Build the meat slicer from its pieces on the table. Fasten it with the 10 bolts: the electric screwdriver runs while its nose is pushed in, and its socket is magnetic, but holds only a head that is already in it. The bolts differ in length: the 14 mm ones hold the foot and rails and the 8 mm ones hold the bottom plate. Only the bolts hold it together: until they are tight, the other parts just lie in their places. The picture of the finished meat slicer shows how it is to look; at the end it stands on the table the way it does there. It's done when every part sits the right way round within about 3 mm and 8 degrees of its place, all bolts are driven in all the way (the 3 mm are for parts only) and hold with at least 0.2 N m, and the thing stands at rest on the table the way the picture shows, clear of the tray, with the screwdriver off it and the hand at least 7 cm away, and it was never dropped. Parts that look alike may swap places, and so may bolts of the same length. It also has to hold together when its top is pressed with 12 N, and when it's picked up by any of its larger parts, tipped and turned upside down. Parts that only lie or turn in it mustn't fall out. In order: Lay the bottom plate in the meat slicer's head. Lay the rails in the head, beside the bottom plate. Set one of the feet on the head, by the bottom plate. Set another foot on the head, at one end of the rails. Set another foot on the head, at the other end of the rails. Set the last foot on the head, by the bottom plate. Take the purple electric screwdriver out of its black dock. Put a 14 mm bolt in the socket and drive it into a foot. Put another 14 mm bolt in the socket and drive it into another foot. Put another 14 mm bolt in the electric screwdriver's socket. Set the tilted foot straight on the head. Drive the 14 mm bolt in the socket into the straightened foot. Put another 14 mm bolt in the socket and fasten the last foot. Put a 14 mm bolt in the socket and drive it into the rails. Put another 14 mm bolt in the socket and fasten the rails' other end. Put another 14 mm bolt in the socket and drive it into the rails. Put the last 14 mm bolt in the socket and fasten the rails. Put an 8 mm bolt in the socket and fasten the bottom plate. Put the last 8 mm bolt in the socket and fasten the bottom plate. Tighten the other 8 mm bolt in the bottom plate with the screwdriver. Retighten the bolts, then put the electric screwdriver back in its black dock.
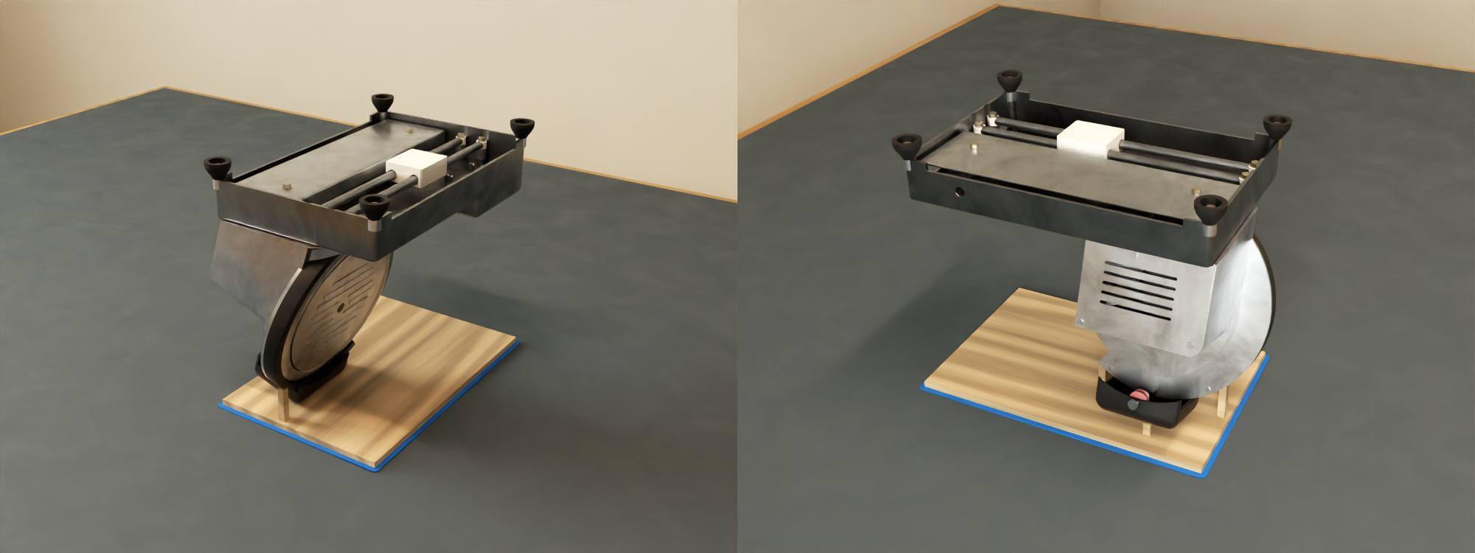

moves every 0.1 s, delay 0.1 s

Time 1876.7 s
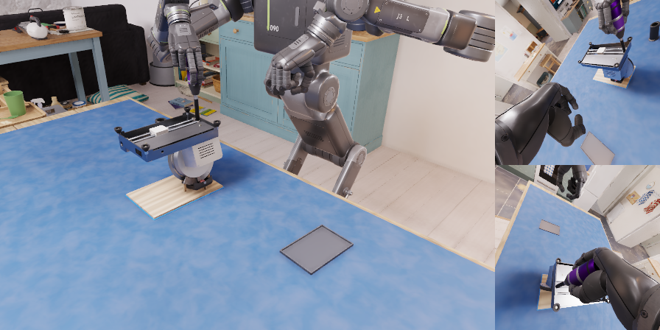C529 R462579511504600498530497405028t514528624i524571626m506571625r490543556l478541551e428576593 L520575463500600499598500517003t518467606i518440608m507457574r490460566l478461559e619544474

Rt502532487
hold
hold
hold
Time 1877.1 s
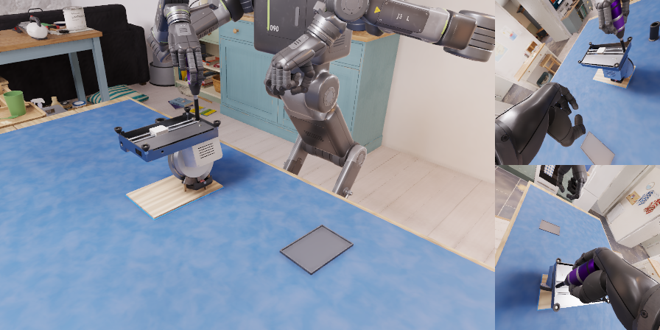C529 R462579511504600498530497405028t514528624i524571626m506571625r490543556l478541551e428576594 L520575463500600499598500517003t518467606i518440608m507457574r490460566l478461559e619544474

R500500501500499500500
R499502501500492500500
R499504500500486500500
R499505500500488500500
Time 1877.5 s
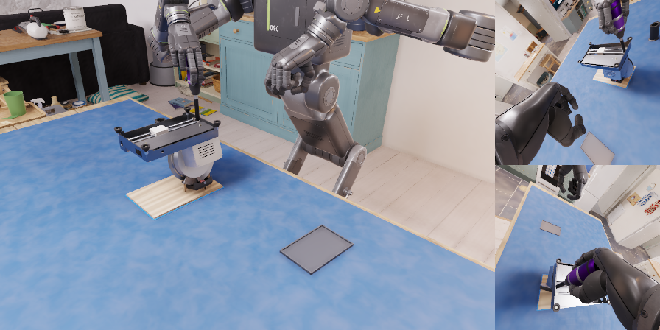C529 R462579511504600498533497406028t514528624i524571626m506571625r490543556l478541551e428576594 L520575463500600499598500517003t518467606i518440608m507457574r490460566l478461559e619544474

R499505500
R499505500
R498505500t509532487i497488496m499480491
R498506501t512533487i497488497
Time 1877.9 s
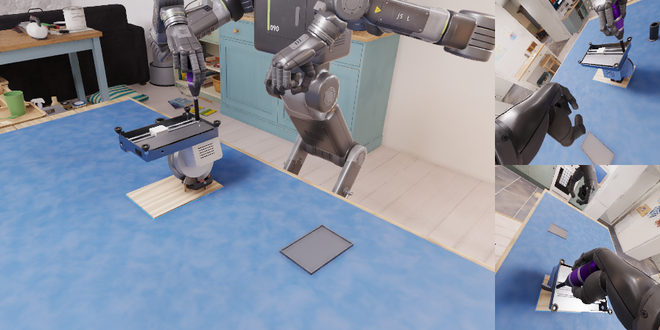C529 R462580511505600498544496410027t507528623i525569625m507572625r490543556l478541551e428576593 L520575463500600499598500517003t518467606i518440608m507457574r490460566l478461559e619544474

R498506501t509533487
R499506501
R499507501
L499499500
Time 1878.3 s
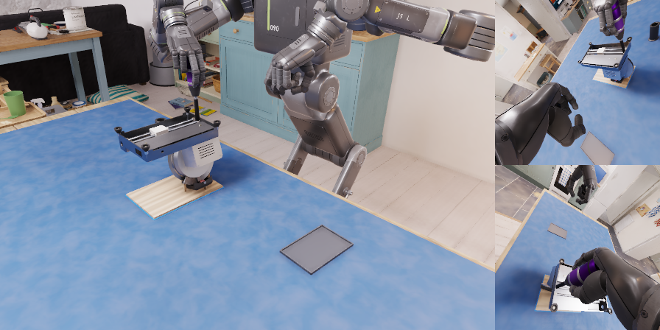C529 R462580511505600498543496410028t512528624i524570625m506571624r490543556l478541551e428576593 L520575463500600499598500517003t518467606i518440608m507457574r490460566l478461559e619544474

Rm500481492
R499508501
Ri497486496
hold
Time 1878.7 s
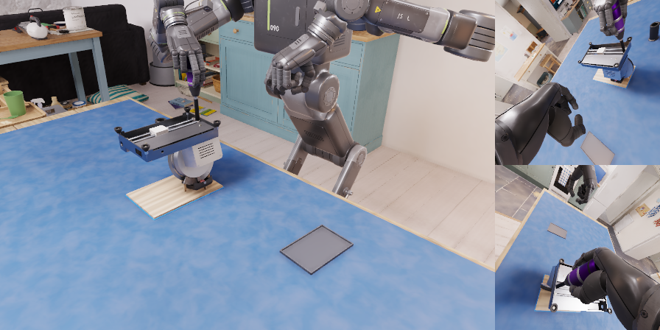C529 R462580511505600498543496410028t512527624i524570625m507571624r490543556l478541551e428576594 L520575463500600499598500517003t518467606i518440608m507457574r490460566l478461559e619544474

Rt507533486
hold
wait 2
Rt508533487
hold
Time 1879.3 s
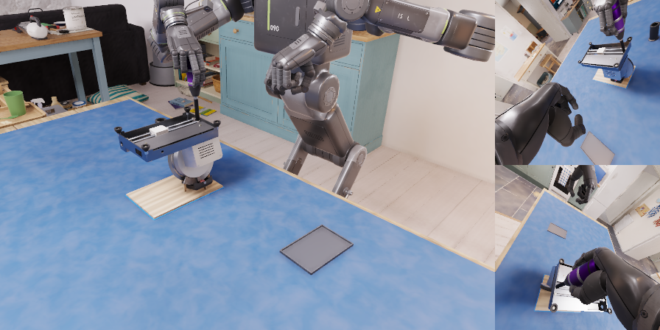C529 R462580511505600498543496410028t513527624i524570625m507571624r490543556l478541551e428576594 L520575463500600499598500517003t518467606i518440608m507457574r490460566l478461559e619544474

hold
hold
hold
hold
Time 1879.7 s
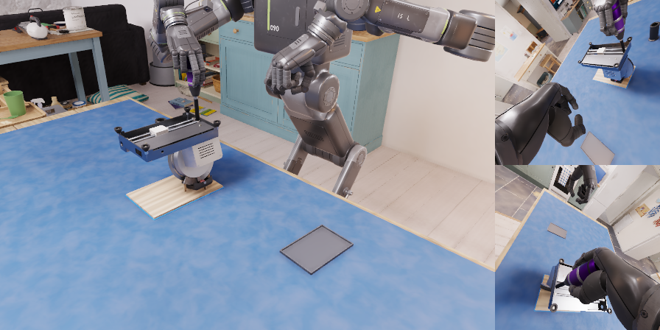C529 R462580511504600498543496410028t514527624i524570625m507571624r490543556l478541551e428576594 L520575463500600499598500517003t518467606i518440608m507457574r490460566l478461559e619544474

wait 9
R499506501
R499504501
R500502501
R500498501501500500500
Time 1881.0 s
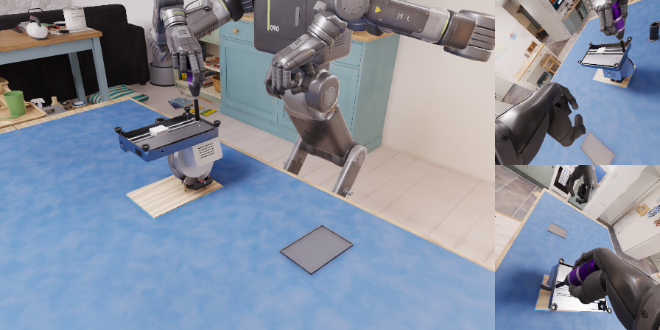C529 R462580511504600498543496410028t515527624i524571625m507571624r490543556l478541551e428576593 L520575463500600499598500517003t518467606i518440608m507457574r490460566l478461559e619544474

R500492501
R500486501
R501483501
R501480502
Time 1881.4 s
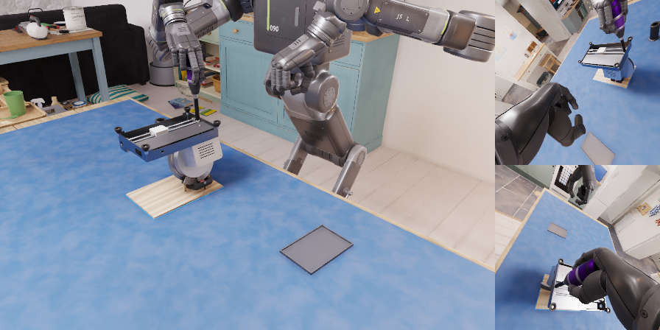C529 R462577511504600499543497410028t517527624i524571625m507570624r490543556l478541551e428575592 L520575462500600499598500517003t518467606i518440608m507457574r490460566l478461559e619544474

R501488502m498483493
Rt502534486
hold
hold
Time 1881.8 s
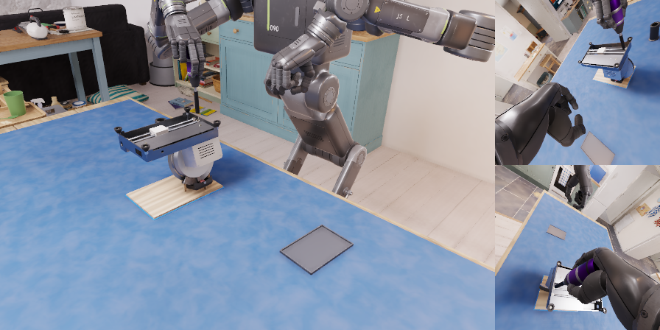C529 R462573511504600499543497410028t517527624i523571625m505569624r490543556l478541551e428572591 L520575463500600499598500517003t518467606i518440608m507457574r490460566l478461559e619544474

Rt502533486
R500498502t501533486
hold
hold
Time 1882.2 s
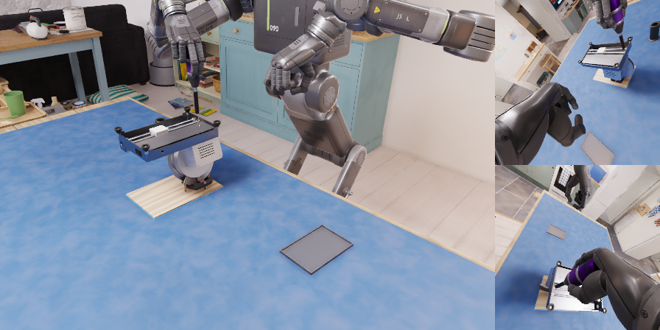C529 R462574511504600499543497410028t516527624i523571625m505570624r490543556l478541551e428572591 L520575463500600499598500517003t518467606i518440608m507457574r490460566l478461559e619544474

Rm501483493
hold
Rt501533487
hold
